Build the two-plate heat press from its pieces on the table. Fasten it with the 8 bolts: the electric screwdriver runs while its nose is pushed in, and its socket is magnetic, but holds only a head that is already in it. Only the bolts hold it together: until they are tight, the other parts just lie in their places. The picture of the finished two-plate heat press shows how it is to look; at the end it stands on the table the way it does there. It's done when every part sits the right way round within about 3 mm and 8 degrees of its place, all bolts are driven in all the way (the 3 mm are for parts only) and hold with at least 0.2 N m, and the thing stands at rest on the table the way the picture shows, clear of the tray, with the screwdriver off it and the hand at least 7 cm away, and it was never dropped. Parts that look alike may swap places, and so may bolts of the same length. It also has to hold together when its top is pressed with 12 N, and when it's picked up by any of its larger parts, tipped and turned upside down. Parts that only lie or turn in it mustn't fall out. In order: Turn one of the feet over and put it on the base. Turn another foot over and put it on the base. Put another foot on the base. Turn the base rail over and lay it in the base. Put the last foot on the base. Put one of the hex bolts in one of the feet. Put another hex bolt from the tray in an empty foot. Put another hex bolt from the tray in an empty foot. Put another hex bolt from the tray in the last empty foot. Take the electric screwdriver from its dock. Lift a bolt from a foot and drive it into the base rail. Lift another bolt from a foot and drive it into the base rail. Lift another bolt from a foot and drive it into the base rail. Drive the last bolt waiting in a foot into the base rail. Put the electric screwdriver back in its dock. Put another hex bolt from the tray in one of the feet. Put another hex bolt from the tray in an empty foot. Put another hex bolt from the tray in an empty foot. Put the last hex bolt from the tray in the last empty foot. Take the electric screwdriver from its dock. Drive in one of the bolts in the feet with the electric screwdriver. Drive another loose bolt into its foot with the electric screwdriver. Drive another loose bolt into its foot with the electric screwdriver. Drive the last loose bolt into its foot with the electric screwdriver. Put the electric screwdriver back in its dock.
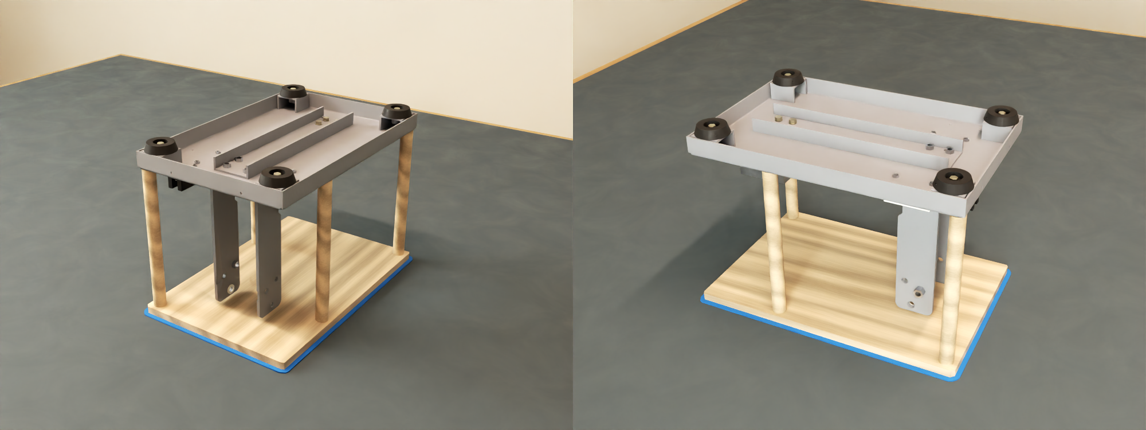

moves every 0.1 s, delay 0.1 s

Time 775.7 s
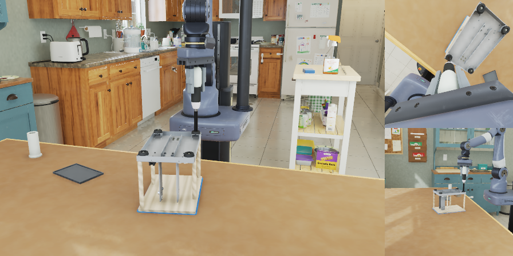C516 R502543516500600499427500431034e506448592

hold
hold
hold
hold
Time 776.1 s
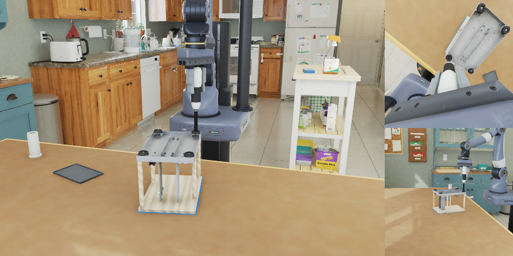C516 R502543516500600499427500431034e506448592

hold
hold
R499505501
hold
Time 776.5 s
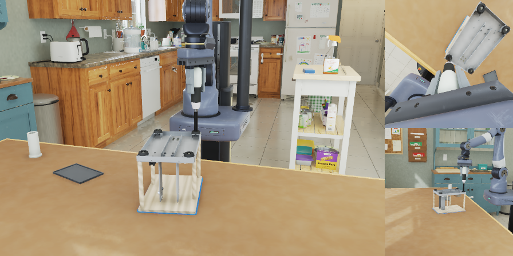C516 R502544516500600499427500431034e506448592

hold
hold
R500505501
hold
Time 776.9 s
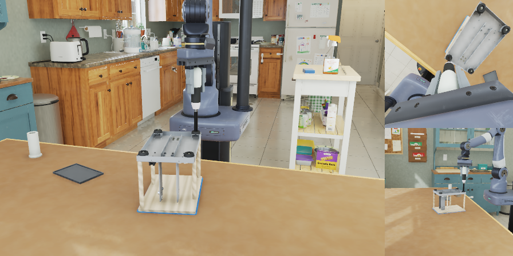C516 R502544516500600499427500431034e506448592

R499506501
hold
hold
hold
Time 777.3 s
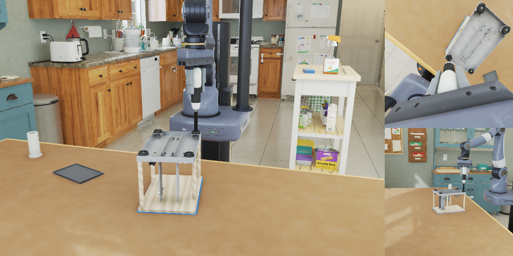C516 R502544516500600499427500431034e506448592

hold
hold
hold
hold
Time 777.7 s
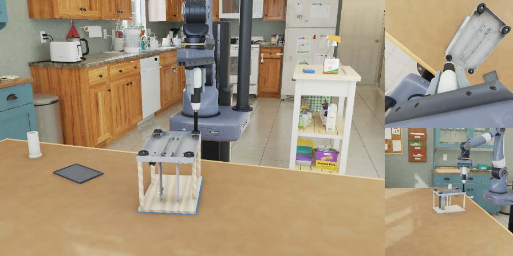C516 R502544516500600499427500431034e506448592

hold
hold
hold
hold
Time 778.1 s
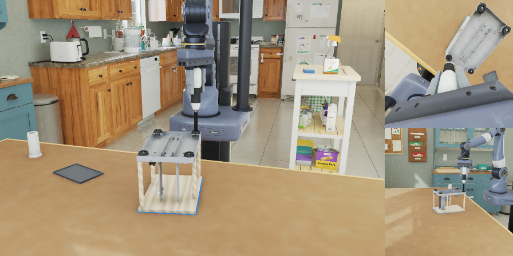C516 R502544516500600499428500431034e506448592

hold
hold
hold
hold
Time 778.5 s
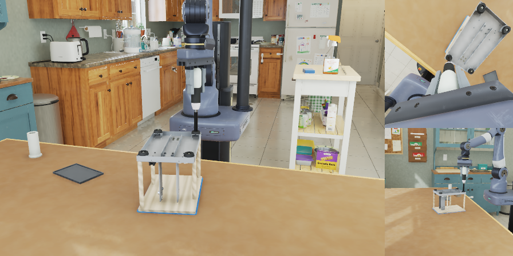C516 R502544516500600499427500431034e506448592

hold
hold
hold
hold
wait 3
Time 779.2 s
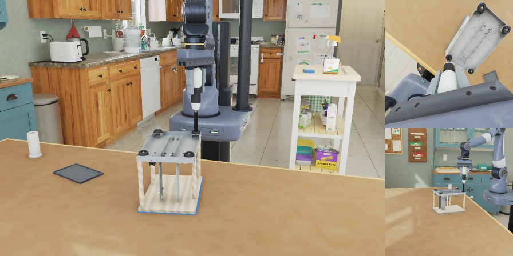C516 R502544516500600499427500431034e506448592

hold
hold
hold
hold
hold
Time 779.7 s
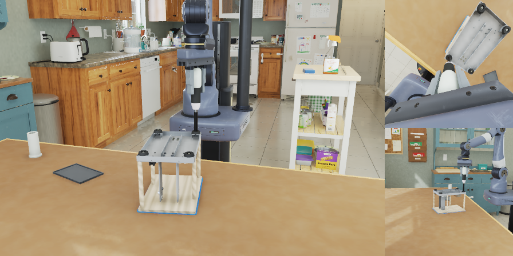C516 R502544516500600499427500431034e506448592

hold
hold
hold
hold
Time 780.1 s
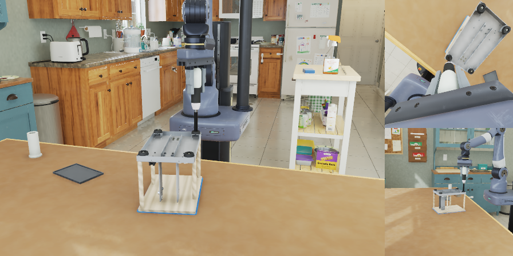C516 R502544516500600499427500431034e506448592

hold
hold
hold
hold
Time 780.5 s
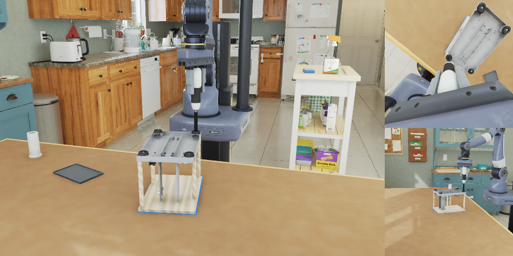C516 R502544516500600499427500431034e506448592

hold
hold
hold
hold
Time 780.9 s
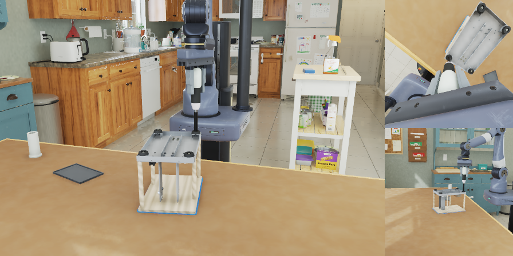C516 R502544516500600499427500431034e506448592

hold
hold
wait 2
R500500501501501500500
R500491501501505500500
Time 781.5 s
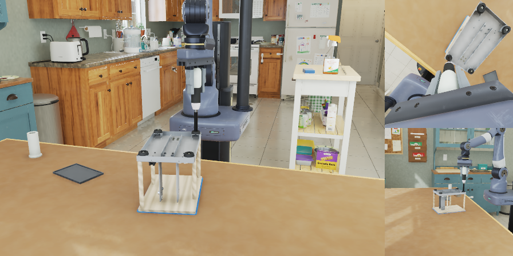C516 R502544516500600500427500432034e506448592

R497485501500513500500
R491484502500524500500
R486488502500531500500
R483493502500533500500
